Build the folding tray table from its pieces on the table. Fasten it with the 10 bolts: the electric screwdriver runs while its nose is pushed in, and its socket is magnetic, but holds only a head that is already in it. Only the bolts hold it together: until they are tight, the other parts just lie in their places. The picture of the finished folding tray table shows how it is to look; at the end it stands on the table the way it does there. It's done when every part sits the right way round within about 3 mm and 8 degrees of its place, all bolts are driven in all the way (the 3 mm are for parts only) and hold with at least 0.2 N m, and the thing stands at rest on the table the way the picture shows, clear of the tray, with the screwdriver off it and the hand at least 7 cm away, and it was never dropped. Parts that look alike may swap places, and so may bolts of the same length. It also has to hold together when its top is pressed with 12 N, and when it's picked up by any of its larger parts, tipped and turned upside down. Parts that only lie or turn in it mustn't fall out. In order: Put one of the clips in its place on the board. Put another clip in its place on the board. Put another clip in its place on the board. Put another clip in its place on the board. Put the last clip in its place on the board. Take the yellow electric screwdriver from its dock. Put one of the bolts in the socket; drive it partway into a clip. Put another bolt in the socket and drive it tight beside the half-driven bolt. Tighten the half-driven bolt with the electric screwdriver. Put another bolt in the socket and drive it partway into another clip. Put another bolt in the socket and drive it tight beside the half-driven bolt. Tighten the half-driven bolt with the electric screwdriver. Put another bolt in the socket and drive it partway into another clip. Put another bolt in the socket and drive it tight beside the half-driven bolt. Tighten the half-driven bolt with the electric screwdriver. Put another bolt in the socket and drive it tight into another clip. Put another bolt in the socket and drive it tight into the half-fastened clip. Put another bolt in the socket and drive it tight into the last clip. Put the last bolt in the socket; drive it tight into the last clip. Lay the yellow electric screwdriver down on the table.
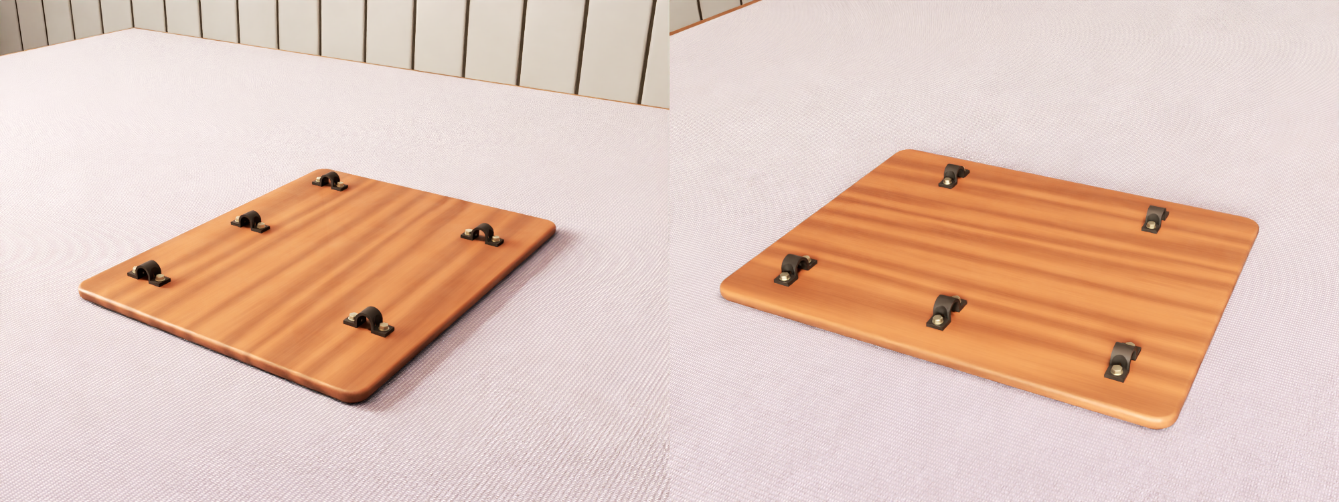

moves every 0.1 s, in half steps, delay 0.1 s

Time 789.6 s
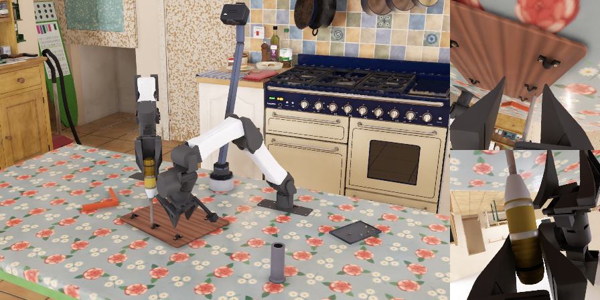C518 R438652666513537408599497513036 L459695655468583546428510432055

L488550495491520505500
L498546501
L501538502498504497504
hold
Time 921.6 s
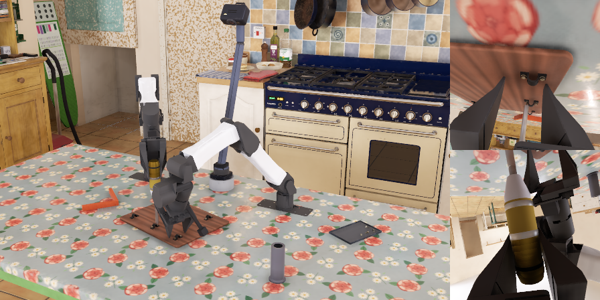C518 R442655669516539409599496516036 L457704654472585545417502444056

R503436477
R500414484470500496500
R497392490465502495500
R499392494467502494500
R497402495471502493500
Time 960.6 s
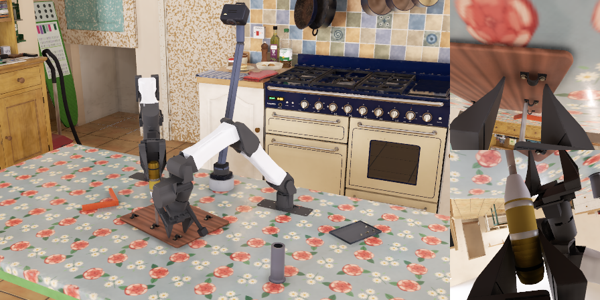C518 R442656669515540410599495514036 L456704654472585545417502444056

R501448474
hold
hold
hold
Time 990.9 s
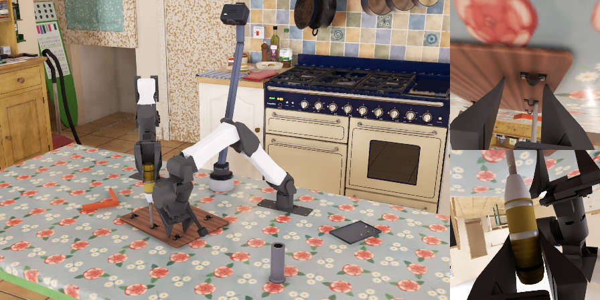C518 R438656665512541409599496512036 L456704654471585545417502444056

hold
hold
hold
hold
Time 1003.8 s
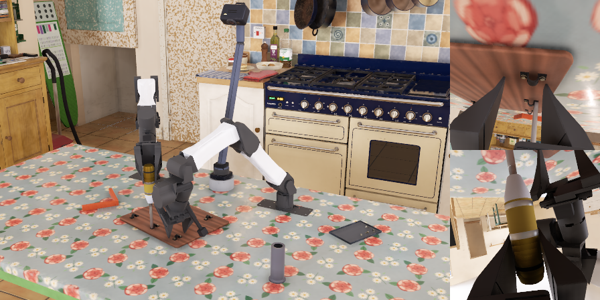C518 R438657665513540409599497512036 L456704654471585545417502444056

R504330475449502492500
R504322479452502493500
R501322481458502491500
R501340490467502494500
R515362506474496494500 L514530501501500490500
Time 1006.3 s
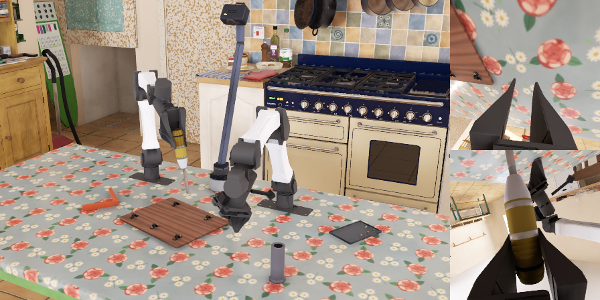C518 R463632685543526414590489542036 L508687628463593507550526418022

L587484488505418493495
L585486491506418494500
L581486493504420495496
L581488493504420495500
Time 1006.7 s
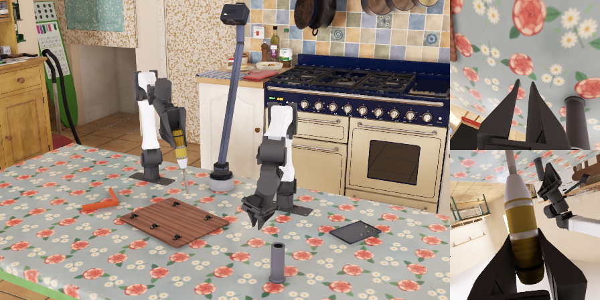C518 R463632685543526414590489542036 L522686626467594495584527452017

L579490494505420497500
L579494497505418497500
L579498501508418498500
L578500504511420499500
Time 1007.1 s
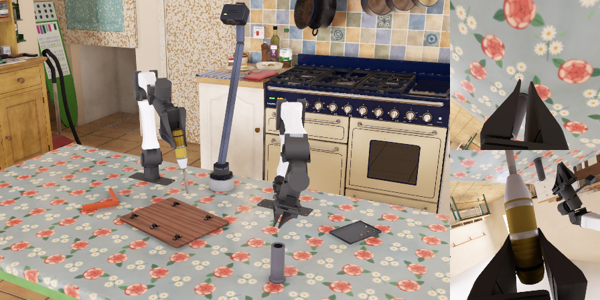C518 R463632685543526414590489542036 L537685625475595485596526505013

L579502506511418499503
L577502507511420499500
L577502510511418499496
L579504510509420500500
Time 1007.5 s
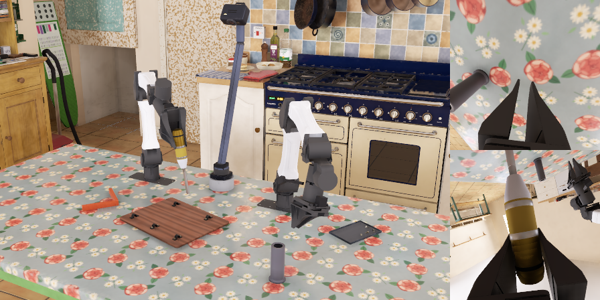C518 R463632685543526414590489542036 L552686627484597483579523556016

L579504513509420500500
L581506517509418500500
L578506520508418498500
L578508525508420498500
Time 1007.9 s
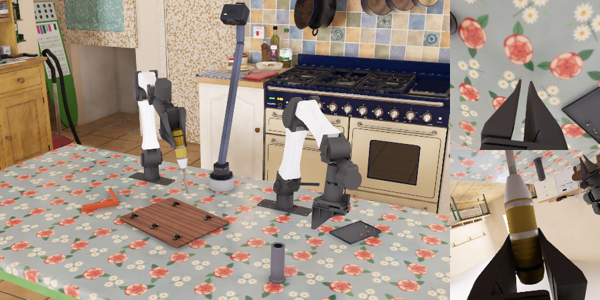C518 R463632685543526414590489542036 L566688629492598484538518591012

L581508525506418499500
L584508531505418497500
L582508536505418497500
L579508538505420497500
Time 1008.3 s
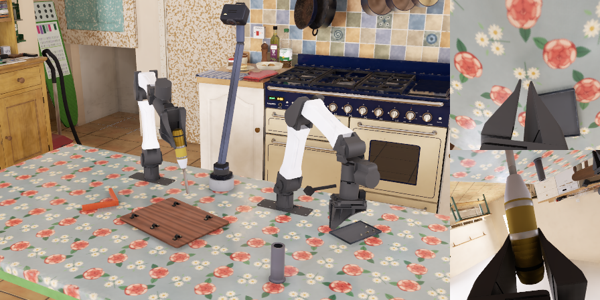C518 R463632685543526414590489542036 L581690634499599489484511598012

L578510541504418495500
L577510546504420495500
L576508553504420495500
L575510556504422495500
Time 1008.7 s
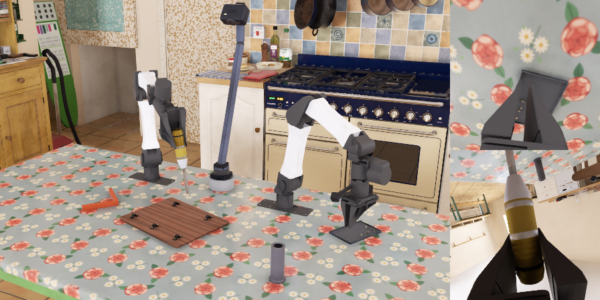C518 R463632685543526414590489542036 L598693643504600495430506571012

L566512557505430493500
L550528548504446495500
L530546533505464497500
L517548518504482500500
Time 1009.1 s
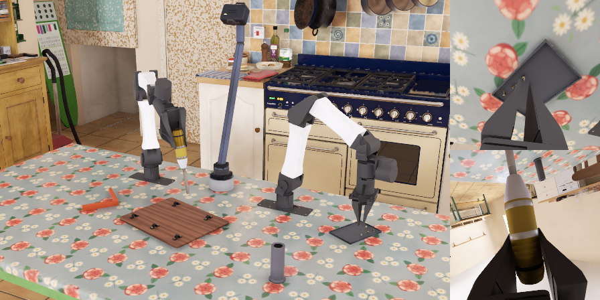C518 R463632685543526414590489542036 L608696652506600501408505539012

L509542508
L507530508
hold
hold
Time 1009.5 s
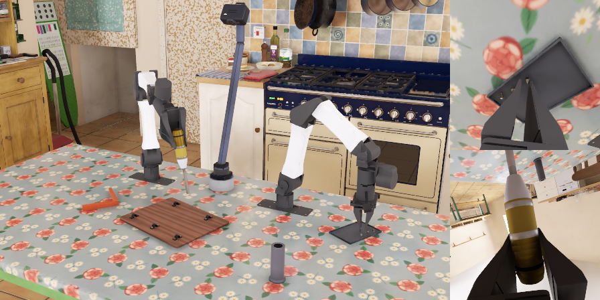C518 R463632685543526414590489542036 L609702654506600502406505533012

L503512505
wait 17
L503510505
L505506504502496499500
L506504503
L506500503503496496500
L505502502
L502508503503498501500
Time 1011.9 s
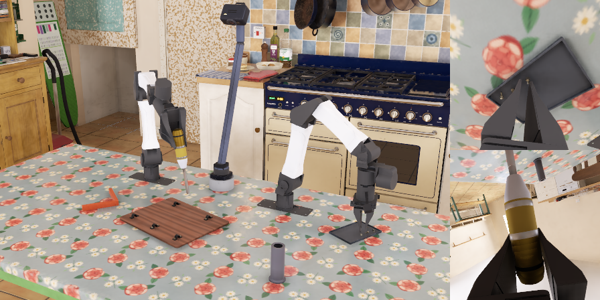C518 R463632685543526414590489542036 L609702654507600503405506532012

L498516505503500505500
L496520505
L497520504505500504500
L497518504505500504500
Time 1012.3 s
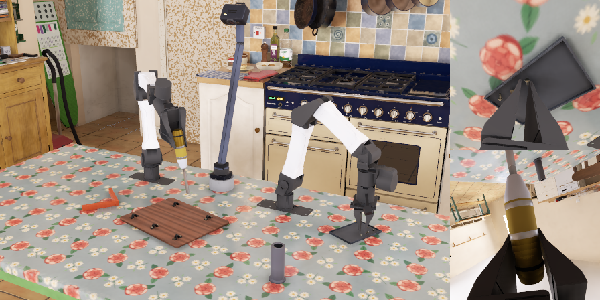C518 R463632685543526414590489542036 L609704654505600503405504532012

L497518504505500504500
L497514504503500505500
L499512503
hold
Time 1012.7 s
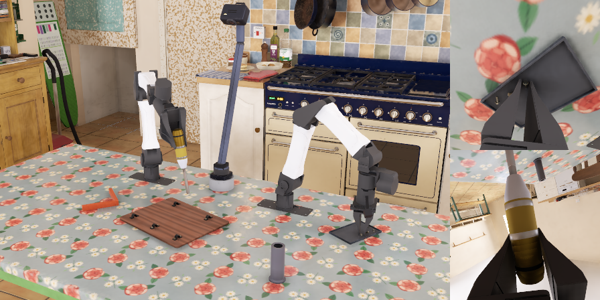C518 R463632685543526414590489542036 L609706655503600505405501532012

hold
L499510503
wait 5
L498510501504500503497
hold
hold
L499510503502500503497
hold
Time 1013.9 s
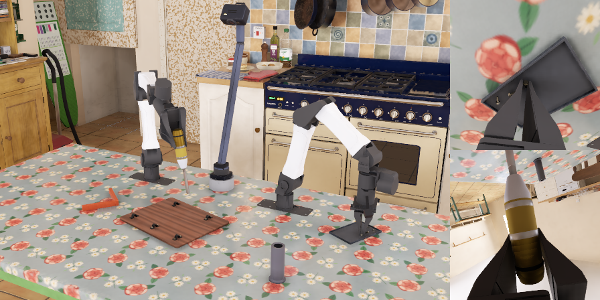C518 R463632685543526414590489542036 L609706655503600505405501532008

hold
hold
hold
L497510504502500503507
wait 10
L498496501501502502500
L502480499499504498500
L504474500498516497500
L503472501499532494500
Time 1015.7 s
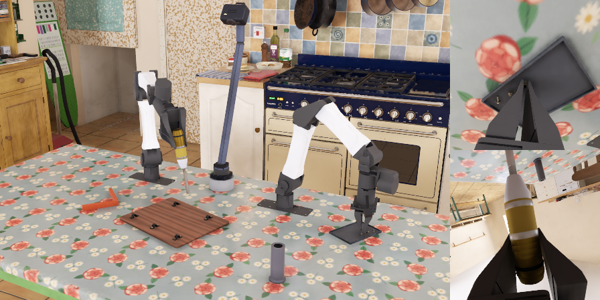C518 R463632685543526414590489542036 L609705655503600506406501534006

L500480500499552494500
L497492499500566496500
L491504500502564499500
L491514505504552500500
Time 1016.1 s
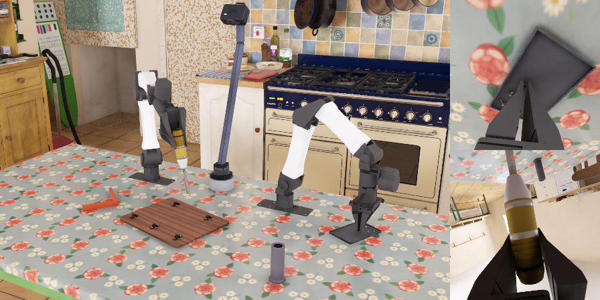C518 R463632685543526414590489542036 L607704655505600504424501565006

L493520504504532500500
L496520500502516499500
L497520502
L495518503503504501500
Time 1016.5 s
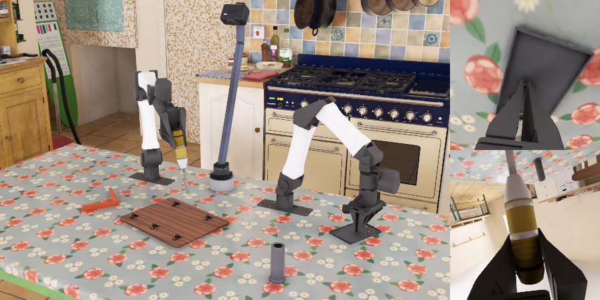C518 R463632685543526414590489542036 L606706656506600504437501578006

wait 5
L497510502
L500500500499502498500
L503492498498500497515
L503492498498502497508
hold
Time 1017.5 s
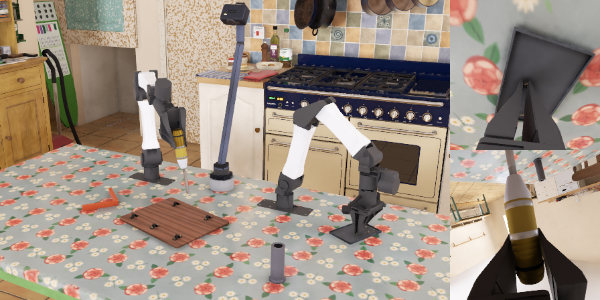C518 R464632685543526414590489542036 L606706656506600503437502578021

L501492497498502497497
hold
L504492500498500497497
L503494498498500497497
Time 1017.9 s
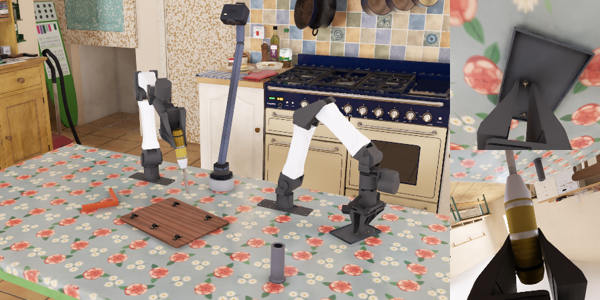C518 R464632685543526414590489542036 L606705656507600503437502578017

L501494497
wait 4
L502494499498500497503
hold
L502494499498500497497
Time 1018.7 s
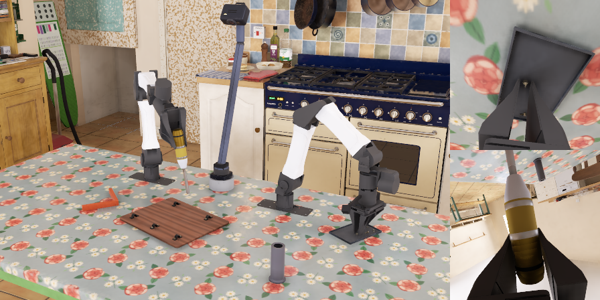C518 R464632685543526414590489542036 L606705656507600503437502578018

L503490498
L505482497
L504476495
L507470496497498495500
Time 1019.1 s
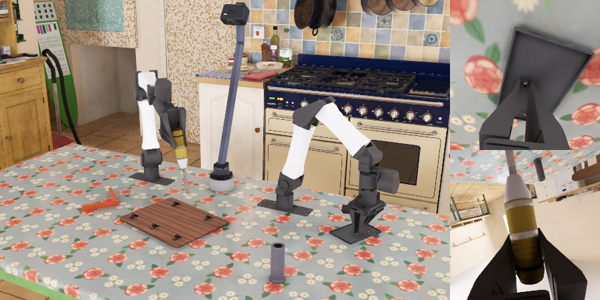C518 R464632685543526414590489542036 L606705656507600503437502578015

L505476502499486494500
L501484506502470492497
L505492509501460490500
L505500509500460488500
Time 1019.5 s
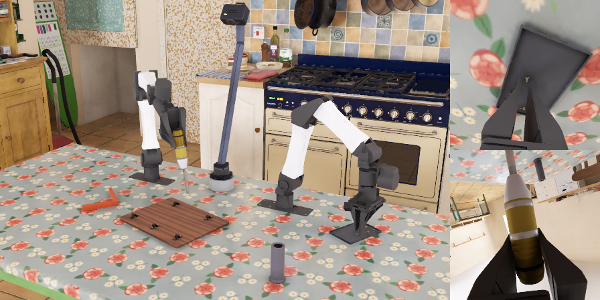C518 R463632685543526414590489542036 L606702656509600504430503572012

L503502505501474490500
L501500502501488493500
hold
L503496501498498497503
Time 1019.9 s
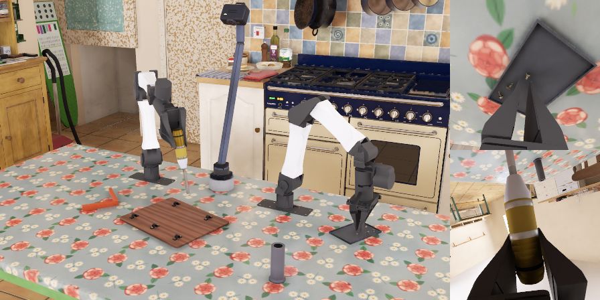C518 R464632685543526414590489542036 L607703657512599507418506557012

hold
L502496499500500496497
hold
hold
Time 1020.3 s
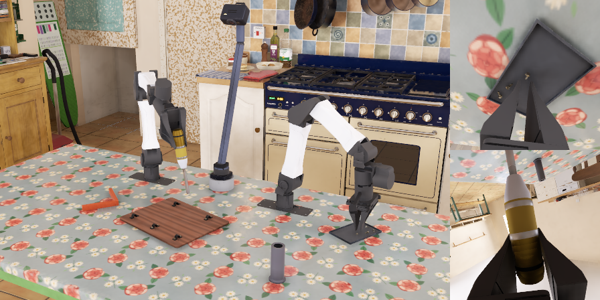C518 R463632685543526414590489542036 L607703657512599507418506557012

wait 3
L503496498498498497503
hold
L502496499500500496497
hold
